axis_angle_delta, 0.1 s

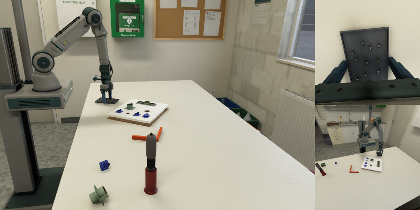R 397 194 21, 0 0 -100, 37 93 0, 96. Base. Camera 452 -1444 569, 18 92 -34, 98 -18 2

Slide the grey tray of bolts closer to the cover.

position: -0.4 -0.4 -0.1; rotation: 0.00 0.00 1.00 2.0; gripper: 8.5
